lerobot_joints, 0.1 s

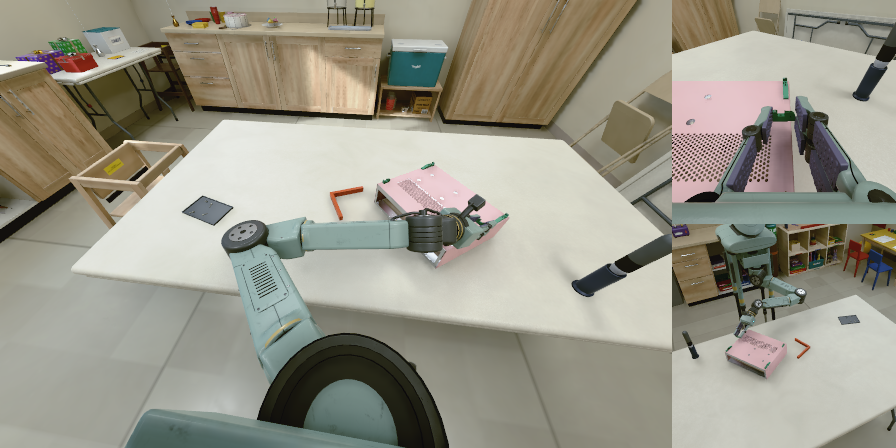R joints -47 75 91 137 147 47 -49, 664 -308 137, 54 -75 -38, -81 -58 -1, 27. Torso joints 606. Base. Camera 233 11 573, 65 9 -75, 13 -99 0
{"j1.pos": -47.2, "j2.pos": 75.2, "j3.pos": 90.7, "j4.pos": 136.7, "j5.pos": 146.7, "j6.pos": 46.6, "j7.pos": -49.4, "grip.pos": 22, "t1.pos": 606.3, "forward.pos": 0.0, "left.pos": 0.0, "turn_left.pos": 0.0}

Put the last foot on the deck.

{"j1.pos": -47.3, "j2.pos": 74.6, "j3.pos": 91.3, "j4.pos": 136.5, "j5.pos": 147.4, "j6.pos": 46.5, "j7.pos": -49.2, "grip.pos": 17, "t1.pos": 606.3, "forward.pos": 0.0, "left.pos": 0.0, "turn_left.pos": 0.0}
